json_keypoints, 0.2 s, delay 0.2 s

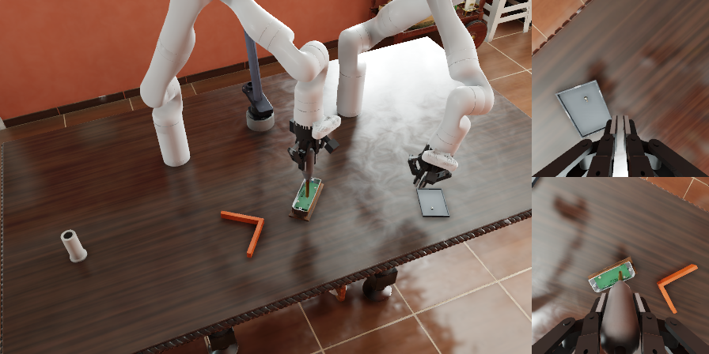R 453 -19 207, 0 1 -100, 39 -92 0, 35. L 558 294 100, -16 -14 -98, -64 -74 21, 8. Camera 1359 -447 1132, -68 23 -70, 36 93 -4
{"right": {"points": [452.1, -19.6, 326.6, 442.0, 6.8, 206.7, 463.4, -44.3, 206.5]}, "left": {"points": [577.7, 310.8, 217.4, 549.3, 283.7, 103.1, 567.1, 304.2, 97.2]}}

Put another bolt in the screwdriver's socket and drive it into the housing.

{"right": {"points": [451.6, -18.7, 319.2, 443.3, 2.8, 199.2, 461.1, -39.2, 199.2]}, "left": {"points": [618.9, 309.9, 194.3, 584.2, 311.2, 78.6, 598.6, 335.6, 78.0]}}
